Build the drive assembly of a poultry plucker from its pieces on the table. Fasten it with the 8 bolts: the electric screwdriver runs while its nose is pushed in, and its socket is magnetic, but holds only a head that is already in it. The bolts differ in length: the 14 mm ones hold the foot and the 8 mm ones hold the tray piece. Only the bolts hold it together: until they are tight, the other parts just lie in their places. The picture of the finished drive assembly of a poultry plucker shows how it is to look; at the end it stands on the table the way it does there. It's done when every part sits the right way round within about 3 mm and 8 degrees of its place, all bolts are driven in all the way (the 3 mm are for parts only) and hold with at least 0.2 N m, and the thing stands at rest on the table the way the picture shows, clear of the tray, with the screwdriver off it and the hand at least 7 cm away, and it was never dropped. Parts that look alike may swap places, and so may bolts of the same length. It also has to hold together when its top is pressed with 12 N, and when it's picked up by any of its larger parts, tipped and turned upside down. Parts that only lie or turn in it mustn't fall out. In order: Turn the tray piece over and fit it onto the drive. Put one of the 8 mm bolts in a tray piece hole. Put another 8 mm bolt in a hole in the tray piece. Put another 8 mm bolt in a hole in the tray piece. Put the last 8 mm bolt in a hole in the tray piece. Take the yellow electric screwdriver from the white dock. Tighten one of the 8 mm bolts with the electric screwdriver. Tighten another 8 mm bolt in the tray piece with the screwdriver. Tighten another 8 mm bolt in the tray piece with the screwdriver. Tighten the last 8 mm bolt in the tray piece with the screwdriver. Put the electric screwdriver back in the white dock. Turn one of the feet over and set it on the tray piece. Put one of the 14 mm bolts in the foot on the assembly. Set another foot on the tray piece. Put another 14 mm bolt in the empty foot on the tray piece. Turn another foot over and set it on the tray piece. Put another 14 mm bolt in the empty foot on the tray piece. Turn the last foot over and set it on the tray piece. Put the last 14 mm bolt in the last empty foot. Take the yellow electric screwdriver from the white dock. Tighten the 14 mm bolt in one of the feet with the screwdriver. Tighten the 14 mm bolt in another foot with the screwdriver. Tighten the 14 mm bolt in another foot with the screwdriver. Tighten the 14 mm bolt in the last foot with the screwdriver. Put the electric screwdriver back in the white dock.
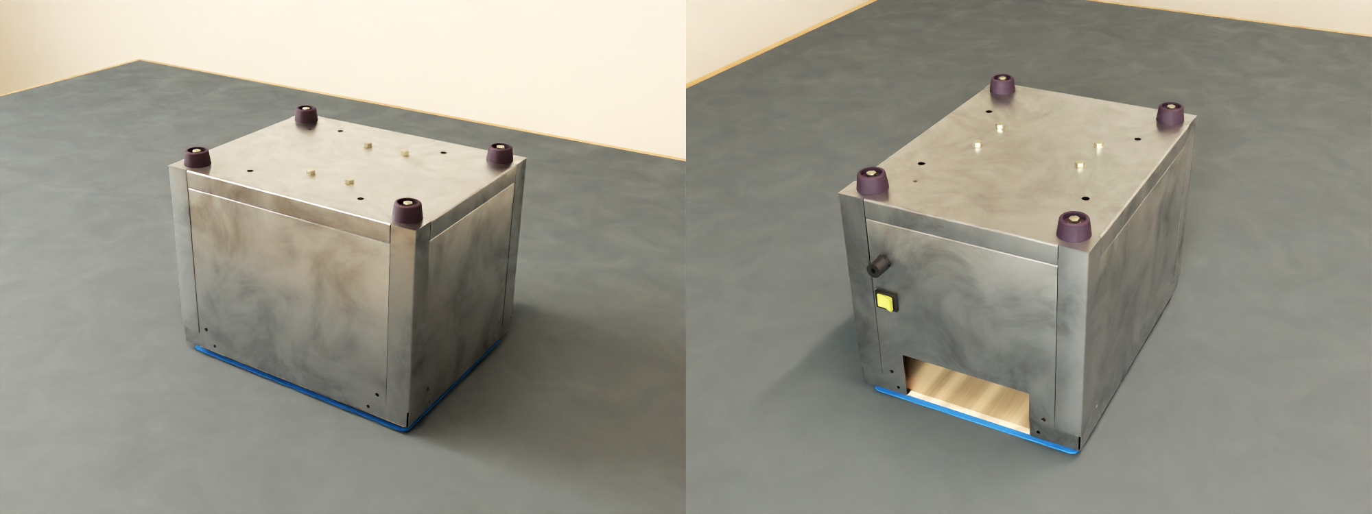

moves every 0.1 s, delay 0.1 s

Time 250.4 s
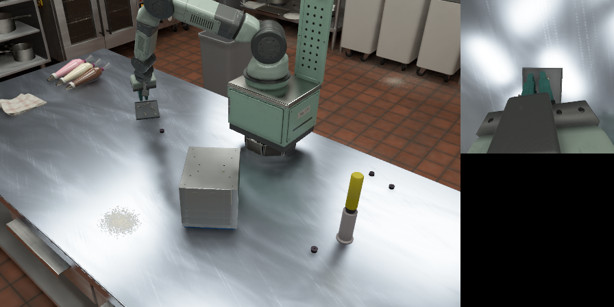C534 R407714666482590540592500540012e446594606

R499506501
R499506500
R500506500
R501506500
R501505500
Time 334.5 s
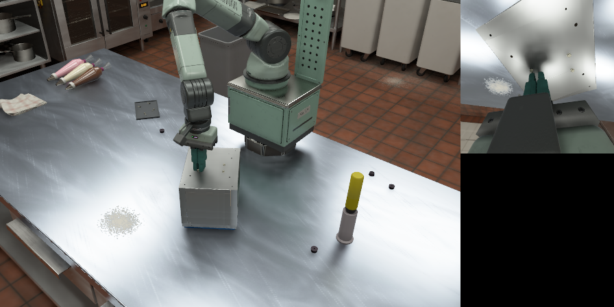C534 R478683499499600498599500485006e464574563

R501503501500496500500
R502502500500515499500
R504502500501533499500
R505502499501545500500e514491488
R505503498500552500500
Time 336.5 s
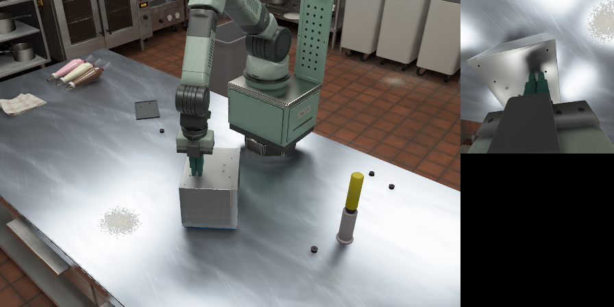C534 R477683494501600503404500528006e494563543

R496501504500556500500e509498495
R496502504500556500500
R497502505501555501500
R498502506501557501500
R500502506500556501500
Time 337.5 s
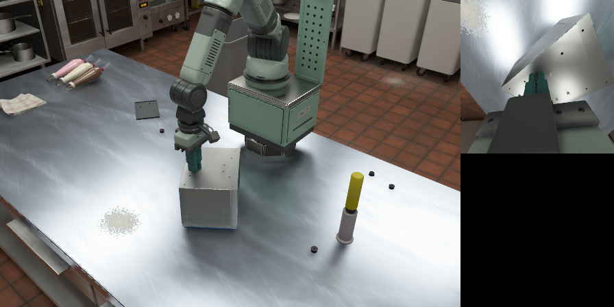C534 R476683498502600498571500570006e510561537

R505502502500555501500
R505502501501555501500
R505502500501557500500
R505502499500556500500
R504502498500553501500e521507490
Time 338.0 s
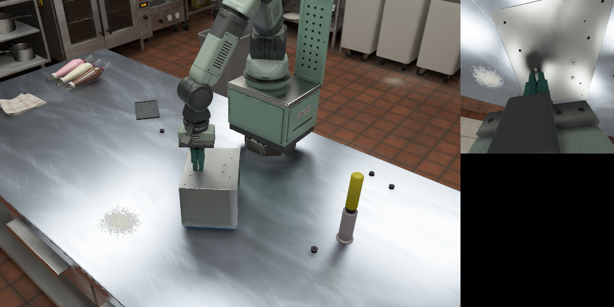C534 R478683499500600497599500486006e520562533

R504502497500550500500
R502501497500539500500e523512487
R502501498501528500500e526515486
R501500498501514500500e519512490
R500499499500505500500
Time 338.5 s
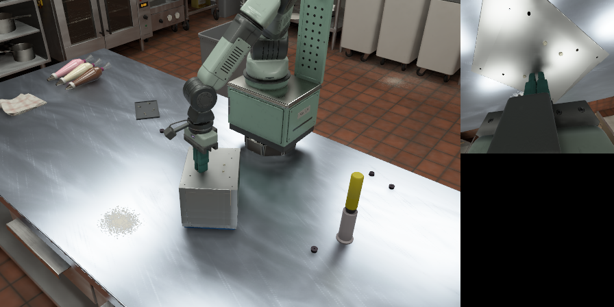C534 R480683498498600499558500418006e533568527

R500498500e507503498
R500497500
hold
hold
hold
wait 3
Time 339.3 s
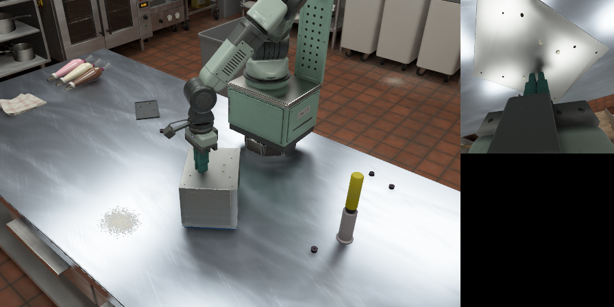C534 R480683498498600499556500417006e535569526

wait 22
R500497500500500501514
R500497500500500501505
R500497500
R501495500500499500500
R502488500500498500494
R509482498500493500500
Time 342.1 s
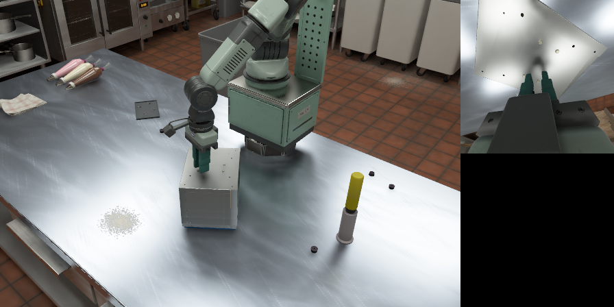C534 R480681498497600498557500418020e536567528

R519480494500485499500
R528483491500476499504
R535489489500470500508
R539493488501468500500
R541493488501467500504
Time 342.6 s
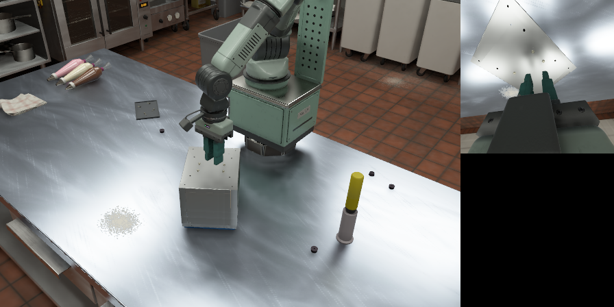C534 R494673494498600497584500445022e543560536

R542493487500466500500
R542493487500466500504
R541492488501466500500
R539492489501468499504
R539493489500467499500
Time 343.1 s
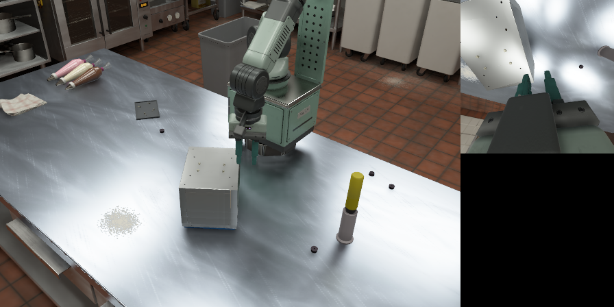C534 R516669488499600498600501504034e549556541

R539493489500466500504
R538493489500467500500
R539494489501467500504
R538494489500467500500e511501502
R539495490500467500504
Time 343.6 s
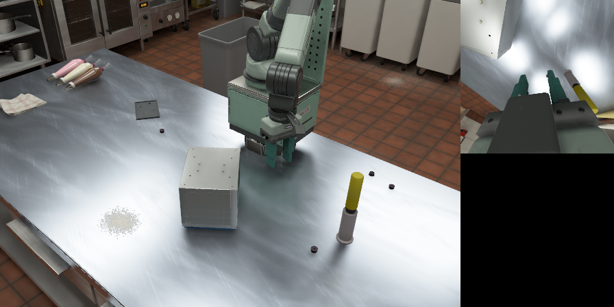C534 R535665482500600499582500557042e552555544

R539494489500468500500
R540493488501467500504
R540492488501467500500
R540493488500467500504
R539494488500468500500
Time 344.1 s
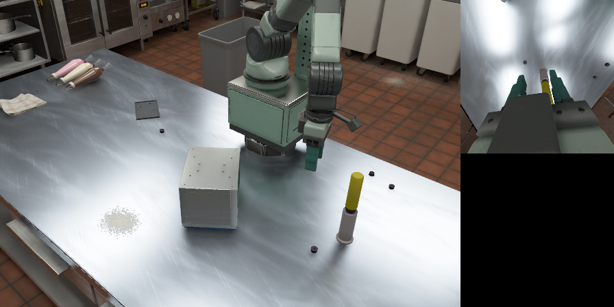C534 R556662477500600500533500594050e557557544

R540494488500467500503
R537495488500469500500
R533497489500473500500
R525499491500479500500
R516501494500486499500
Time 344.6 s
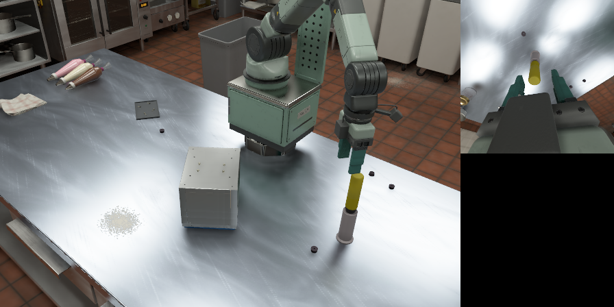C534 R576659471500600500476500597057e562561541

R508501497500493499500
R503501499500498500504
hold
hold
R500500500500500500497
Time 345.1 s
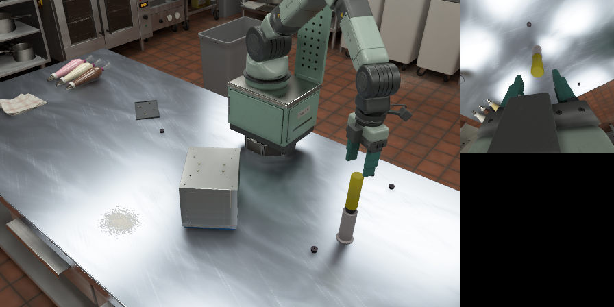C534 R581659469500600500464500593061e563563539

hold
hold
R500500500500500500507
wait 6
R500504500
R500512500
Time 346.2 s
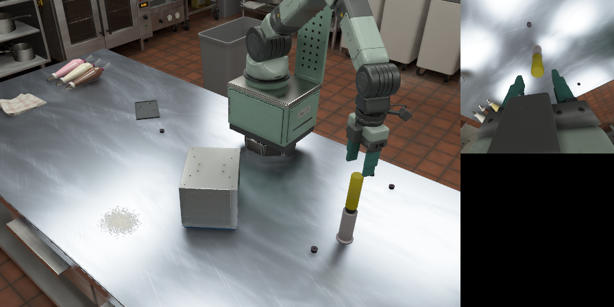C534 R581660469500600500463500593058e563564539

R500521501
R500527501
R500532501
R501532500
R501533501
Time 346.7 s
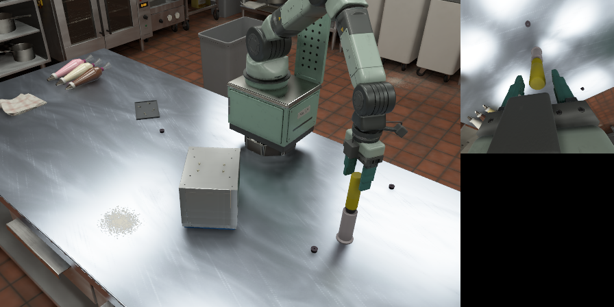C534 R581672469500600501463499593058e564568536

R500530501
R500523501
R501515500
R501508500
R500505499
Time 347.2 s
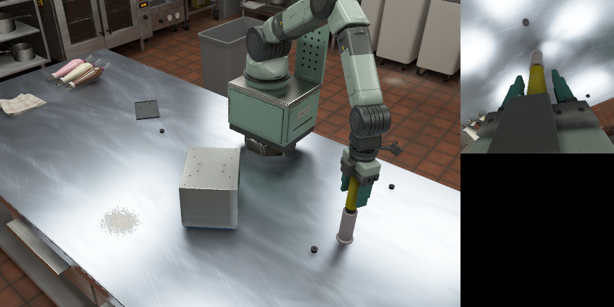C534 R581685470500600500463500593058e566574531

R500503500
R500502500
hold
R500500500500500500460
R500499500499500500460
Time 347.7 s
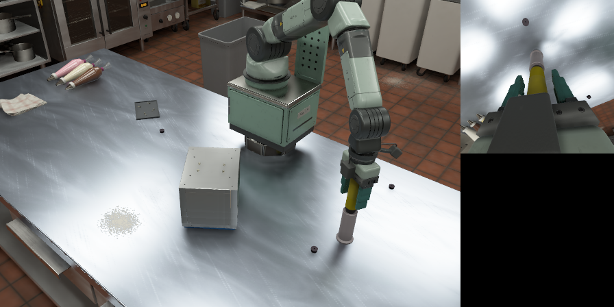C534 R581686470500600500463500593058e567575530

R500499500500500500460
R500500500500500500460
R500500499500500500463
hold
hold
hold
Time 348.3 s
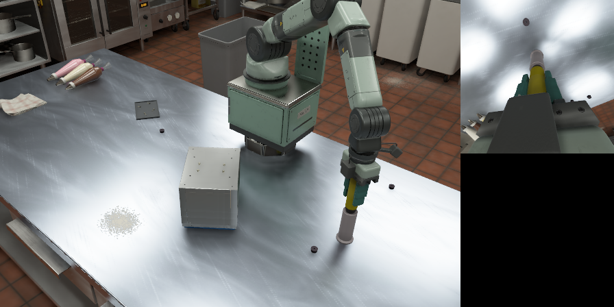C534 R581686469500600500463500593032e567575531

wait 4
R499497500
R499490500
R499480500
R501471500
R501463500
R500457500
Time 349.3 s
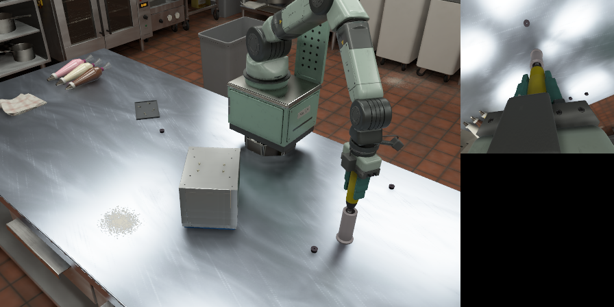C534 R581677469500600500464500593032e565569535

R499451500
R499449501
R496448502
R491447502
R484451503
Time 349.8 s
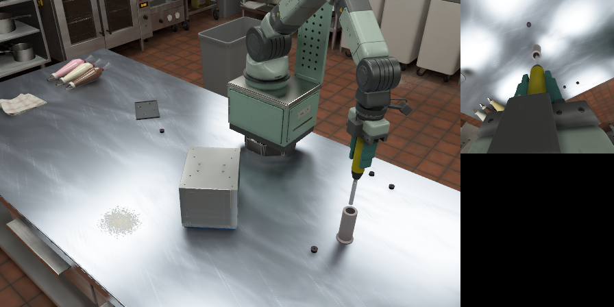C534 R581653470500600500463500593032e561560542

R479459506
R480470506
R484480505
R491490503
R496495501
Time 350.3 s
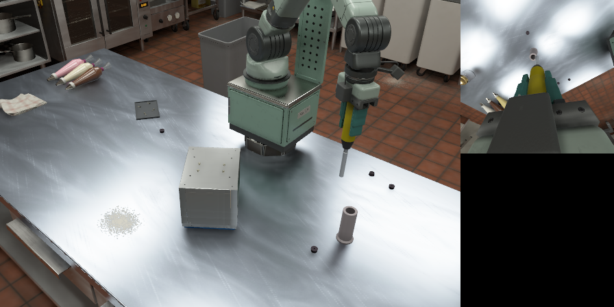C534 R571634472500600500463500593032e555552549

hold
hold
R500500500
hold
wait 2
R495499501500502500500
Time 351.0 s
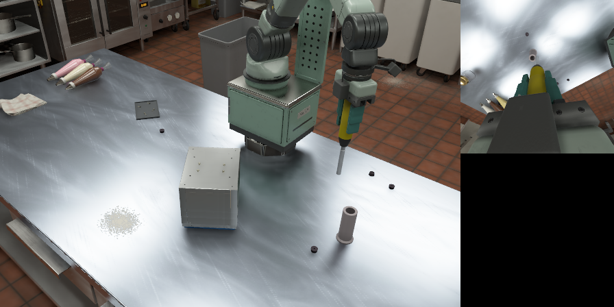C534 R570633473500600500463500593032e554552549

R488499501500503500500
R476500502500505499500
R465503503500508500500
R457504505500510500500
R450503506500511500500
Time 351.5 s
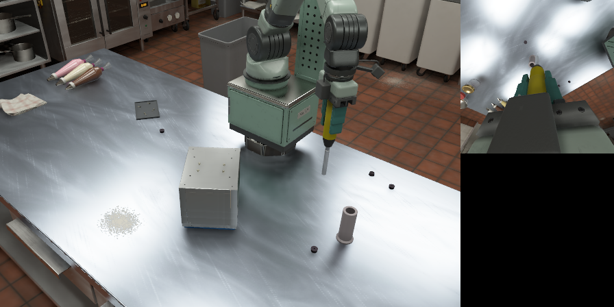C534 R559634474500600500472500596032e550550551

R447503507500512500500
R447505508500512500500
R449506509500512500500
R450505513500512500500e489497503
R451504518500512501500
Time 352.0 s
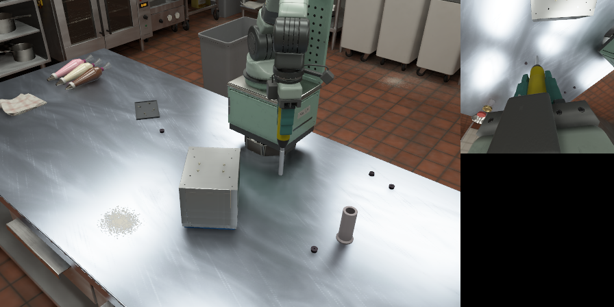C534 R528637478501600500496500600032e540547553

R454505523500512501500
R455506524500512500500
R455505526500512500500
R458506525500512500500
R461507523500511500500
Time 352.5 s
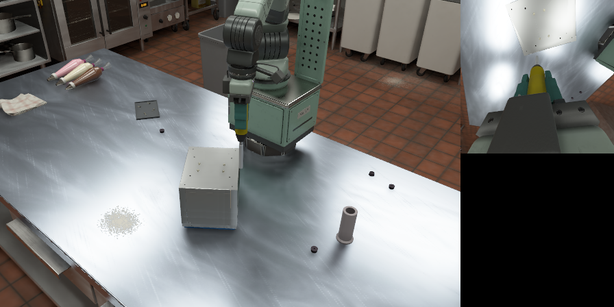C534 R503641491500600499519501598032e533544557

R471510517501507500500
R485515508501504500500
R496514502
R500508500
R501502499
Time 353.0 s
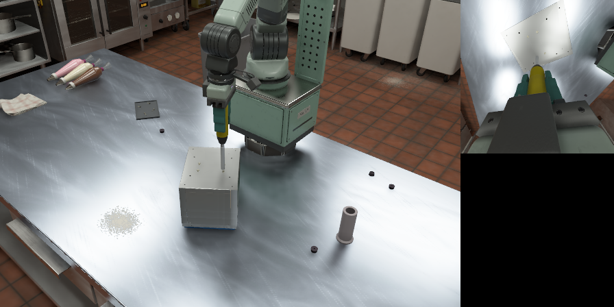C534 R495647496500600500526500596032e530545555

R501500500
hold
R500499500
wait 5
R500499499
hold
hold
hold
hold
R500500500
R500502500
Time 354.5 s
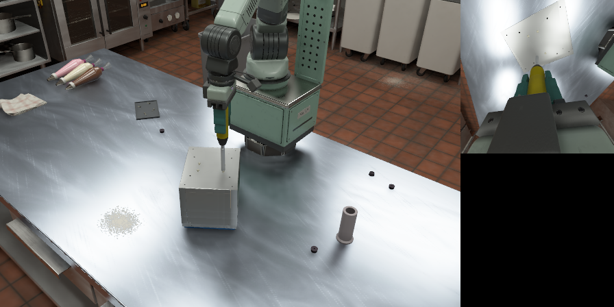C534 R496647495500600500526500596032e530545555

R500504500
R500504500
R500505500
hold
hold
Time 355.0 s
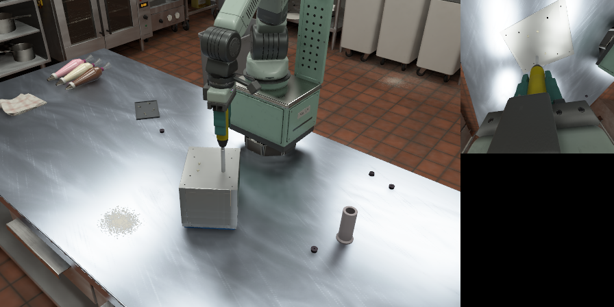C534 R496649495501600500526499596032e530546554

R500503501
hold
hold
hold
hold
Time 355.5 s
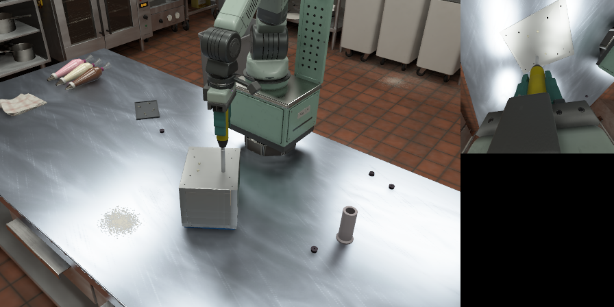C534 R496649495501600500526500596032e530546554

Re496500501
hold
R500503500
hold
R500504500
